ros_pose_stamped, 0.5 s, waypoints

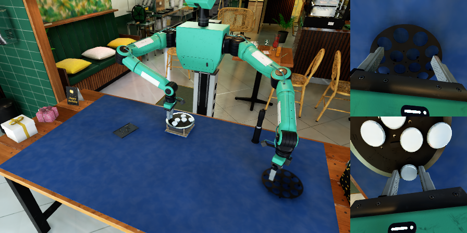R 456 -67 93, -4 -6 -100, 100 1 -4, 42. L 673 617 65, 0 0 -100, -95 32 0, 101. Base. Camera 1598 478 915, -76 -34 -55, -40 91 0
right_pose: {position: {x: 0.4557, y: -0.0675, z: 0.0927}, orientation: {x: 0.702, y: 0.711, z: -0.039, w: 0.007}}
right_gripper: {position: 0.0416}
left_pose: {position: {x: 0.6730, y: 0.6169, z: 0.0650}, orientation: {x: 0.581, y: -0.814, z: 0.003, w: 0.000}}
left_gripper: {position: 0.1014}
base: {forward: 0.0000, left: 0.0000, turn_left: 0.000}

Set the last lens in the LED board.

right_pose: {position: {x: 0.4563, y: -0.0676, z: 0.0902}, orientation: {x: 0.703, y: 0.710, z: -0.046, w: 0.010}}
left_pose: {position: {x: 0.6729, y: 0.6165, z: 0.0654}, orientation: {x: 0.581, y: -0.814, z: 0.002, w: 0.000}}
